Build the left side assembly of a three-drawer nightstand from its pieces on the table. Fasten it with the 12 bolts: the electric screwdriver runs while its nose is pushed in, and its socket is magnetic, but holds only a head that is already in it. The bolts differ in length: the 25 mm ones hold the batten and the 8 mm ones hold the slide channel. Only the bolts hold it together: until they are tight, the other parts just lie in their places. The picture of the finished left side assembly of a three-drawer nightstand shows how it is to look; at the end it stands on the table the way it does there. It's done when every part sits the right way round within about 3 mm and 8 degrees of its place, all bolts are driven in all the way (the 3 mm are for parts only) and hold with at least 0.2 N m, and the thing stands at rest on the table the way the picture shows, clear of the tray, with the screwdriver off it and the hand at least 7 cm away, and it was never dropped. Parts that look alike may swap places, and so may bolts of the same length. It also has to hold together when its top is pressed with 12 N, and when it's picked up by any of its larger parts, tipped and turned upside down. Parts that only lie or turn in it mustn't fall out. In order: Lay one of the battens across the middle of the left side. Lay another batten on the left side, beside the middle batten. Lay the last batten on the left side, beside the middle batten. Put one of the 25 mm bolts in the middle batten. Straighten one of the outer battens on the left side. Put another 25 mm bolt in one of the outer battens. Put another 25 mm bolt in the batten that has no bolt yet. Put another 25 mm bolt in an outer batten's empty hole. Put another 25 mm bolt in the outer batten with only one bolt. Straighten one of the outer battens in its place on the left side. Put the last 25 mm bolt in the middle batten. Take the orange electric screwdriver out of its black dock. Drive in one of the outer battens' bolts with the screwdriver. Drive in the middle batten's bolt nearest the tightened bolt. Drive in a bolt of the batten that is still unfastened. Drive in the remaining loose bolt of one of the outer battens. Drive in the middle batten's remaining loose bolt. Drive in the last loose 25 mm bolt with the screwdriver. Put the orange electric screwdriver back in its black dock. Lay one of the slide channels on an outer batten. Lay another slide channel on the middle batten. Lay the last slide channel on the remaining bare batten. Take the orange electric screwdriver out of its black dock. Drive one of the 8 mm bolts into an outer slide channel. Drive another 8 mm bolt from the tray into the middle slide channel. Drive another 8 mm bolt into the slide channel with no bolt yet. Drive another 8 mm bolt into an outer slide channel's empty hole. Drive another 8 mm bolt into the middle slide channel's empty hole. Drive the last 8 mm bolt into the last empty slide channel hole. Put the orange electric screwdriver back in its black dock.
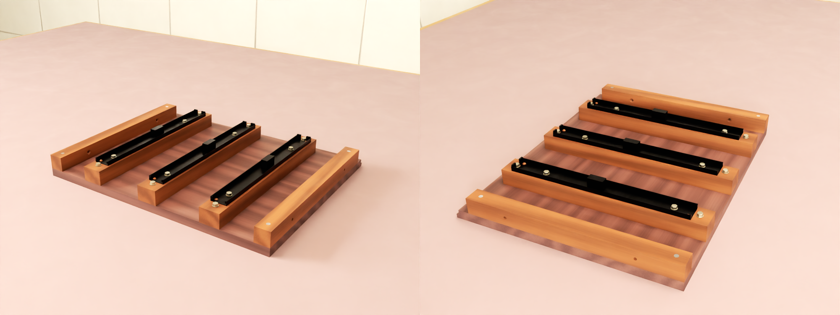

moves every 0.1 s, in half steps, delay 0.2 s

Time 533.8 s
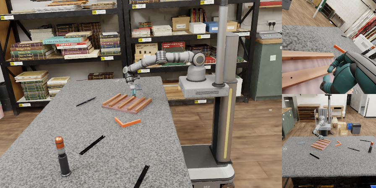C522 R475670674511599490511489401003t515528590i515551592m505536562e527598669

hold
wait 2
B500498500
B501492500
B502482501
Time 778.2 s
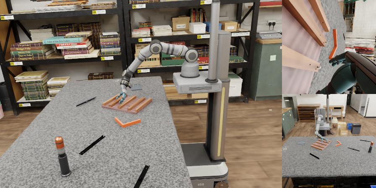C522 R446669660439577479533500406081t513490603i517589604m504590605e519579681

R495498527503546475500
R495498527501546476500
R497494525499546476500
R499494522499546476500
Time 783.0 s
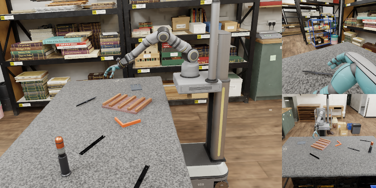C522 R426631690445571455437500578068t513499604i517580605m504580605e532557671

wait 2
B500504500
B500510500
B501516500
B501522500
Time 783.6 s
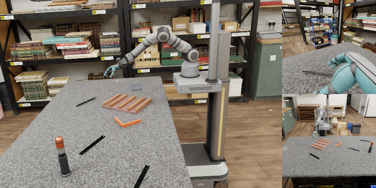C522 R426631690445571455437500578068t513499604i517580605m504580605e532557670

B502528500
B502534500
B502540500
B502545500
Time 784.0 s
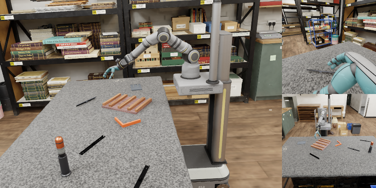C522 R426631681445571455437500578068t513499604i517580605m504580605e532557662

B503550499
B503554499
B503559500
B503563500
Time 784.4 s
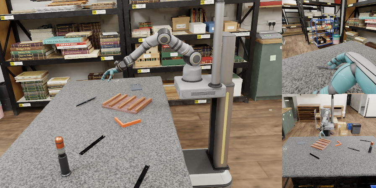C522 R425631663445571455437500578068t513499604i517580605m504580605e530557644

B503566500
B503569500
B504572500
B504574499
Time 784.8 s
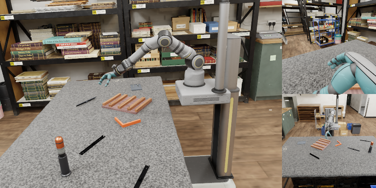C522 R424631637445571455437500578068t513499604i517580605m504580605e529557618

B504576499
B504577499
B504577500
B504577500
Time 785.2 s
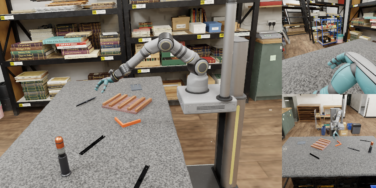C522 R422631607445571455437500578068t513499604i517580605m504580605e527557588

B504577500
B504576500
B504574500
B503572499
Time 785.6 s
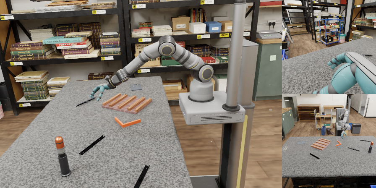C522 R420631575445571456437500578068t513499604i517580605m504580605e526557555

B503569499
B503567500
B504563500
B503559500
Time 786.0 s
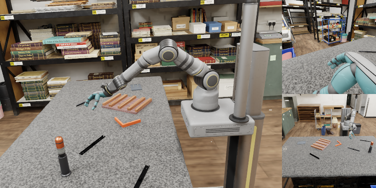C522 R419631545445571456437500578068t513499604i517580605m504580605e524557525

B503555500
B503551500
B502546499
B502540499
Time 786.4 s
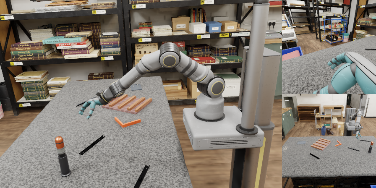C522 R417631520445571456437500578068t513499604i517580605m504580605e522557500

B502534500
B502529500
B501523500
B501517500
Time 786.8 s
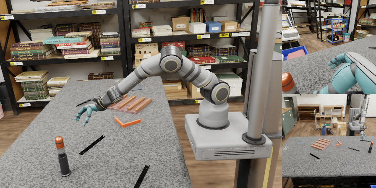C522 R416631503445571456437500578068t513499604i517580605m504580605e521557483

B500510500
hold
hold
hold
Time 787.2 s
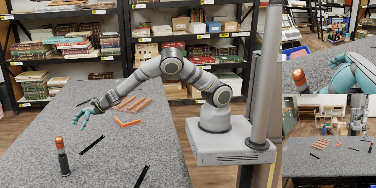C522 R415631495445571456437500578068t513499604i517580605m504580605e521557476

hold
hold
hold
hold
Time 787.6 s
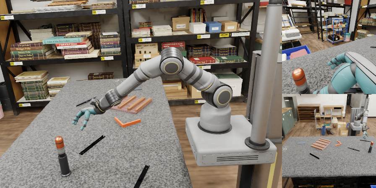C522 R416631495445571456437500578068t513499604i517580605m504580605e521557475

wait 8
R500504502
R500518502e500518500
R500536500e500536500
R500556500e502556502
R500568500e502570502
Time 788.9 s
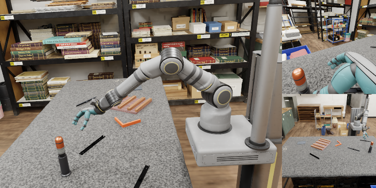C522 R416631495445571456437500578068t513499604i517580605m504580605e521557475

R500576502e502578502
R500576502e502580502
R500568502e504574502
R500552502e506560501
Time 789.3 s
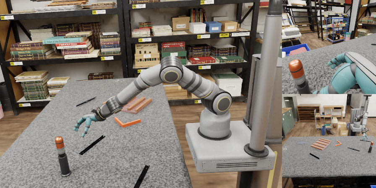C522 R416641495445571456437500578068t513499604i517580605m504580605e520567475

R500532500
hold
hold
hold
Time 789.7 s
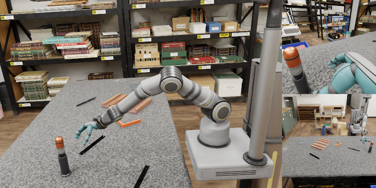C522 R416651495445571456437500578068t513499604i517580605m504580605e521576475

hold
R500500502
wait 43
R498500498
R491502495
R481506488
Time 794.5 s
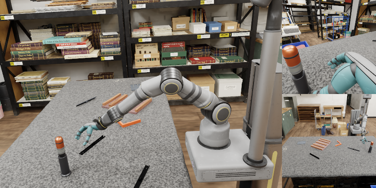C522 R416651495445571456437500578068t513499604i517580605m504580605e521577475

R467512480
R454518471500500498500
R443524462
R438524455502500498500
